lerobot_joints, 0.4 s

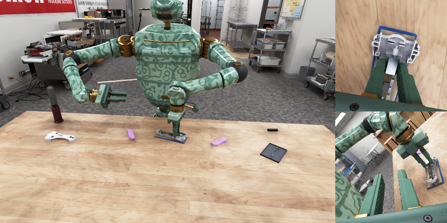R joints 74 71 -91 106 -18 65 -106, 431 -181 943, 0 100 0, 87 0 -50, 22. L joints 93 24 -100 97 108 -94 -4, 486 78 796, 0 0 -100, 95 -30 0, 19. Torso joints 245. Base. Camera 1311 100 1326, -89 -7 -45, -8 100 1
{"right_j1.pos": 74.5, "right_j2.pos": 71.3, "right_j3.pos": -90.6, "right_j4.pos": 105.8, "right_j5.pos": -17.8, "right_j6.pos": 65.4, "right_j7.pos": -105.8, "right_grip.pos": 20, "left_j1.pos": 92.7, "left_j2.pos": 23.7, "left_j3.pos": -99.7, "left_j4.pos": 96.9, "left_j5.pos": 108.0, "left_j6.pos": -93.6, "left_j7.pos": -4.2, "left_grip.pos": 17, "t1.pos": 244.7, "forward.pos": 0.0, "left.pos": 0.0, "turn_left.pos": 0.0}

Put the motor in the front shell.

{"right_j1.pos": 74.4, "right_j2.pos": 71.3, "right_j3.pos": -90.6, "right_j4.pos": 105.8, "right_j5.pos": -17.8, "right_j6.pos": 65.3, "right_j7.pos": -105.8, "right_grip.pos": 20, "left_j1.pos": 92.7, "left_j2.pos": 23.4, "left_j3.pos": -99.7, "left_j4.pos": 96.7, "left_j5.pos": 108.2, "left_j6.pos": -93.6, "left_j7.pos": -4.3, "left_grip.pos": 31, "t1.pos": 244.7, "forward.pos": 0.0, "left.pos": 0.0, "turn_left.pos": 0.0}
